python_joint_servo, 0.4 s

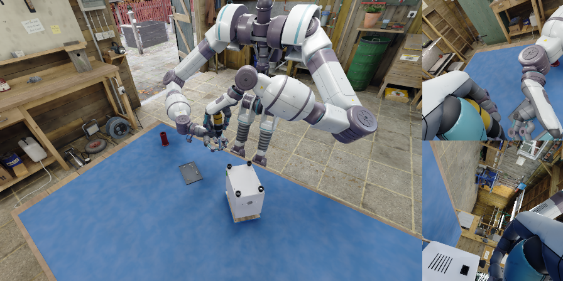R joints 42 43 -64 105 -41 42 9, 513 69 200, 49 85 -19, -85 52 12, 0, tips 24 50 133, 28 67 135, 9 56 78. L joints 54 44 -49 130 57 -82 23, 515 60 330, -3 2 -100, -70 71 4, 27, tips 22 -32 153, 33 -78 155, 9 -81 154. Torso joints 565. Base. Camera 1087 481 843, -60 -49 -64, -60 80 -5
right.servo_j([0.732, 0.753, -1.120, 1.825, -0.715, 0.734, 0.151])
right.gripper.move(0.000)
right.move_thumb(0.024, 0.050, 0.133)
right.move_index(0.028, 0.067, 0.135)
right.move_middle(0.009, 0.056, 0.078)
left.servo_j([0.950, 0.767, -0.849, 2.262, 0.996, -1.436, 0.405])
left.gripper.move(0.027)
left.move_thumb(0.022, -0.032, 0.153)
left.move_index(0.033, -0.078, 0.155)
left.move_middle(0.009, -0.081, 0.154)
torso.move(0.565)
base.move(0.000, 0.000, 0.000)

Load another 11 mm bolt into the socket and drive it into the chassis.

right.servo_j([0.732, 0.753, -1.121, 1.826, -0.715, 0.733, 0.152])
right.gripper.move(0.001)
right.move_thumb(0.024, 0.053, 0.132)
right.move_index(0.029, 0.061, 0.132)
left.servo_j([0.953, 0.763, -0.850, 2.257, 0.997, -1.437, 0.403])
left.gripper.move(0.011)
left.move_thumb(0.024, -0.063, 0.143)
left.move_index(0.031, -0.063, 0.150)
left.move_middle(0.009, -0.064, 0.147)
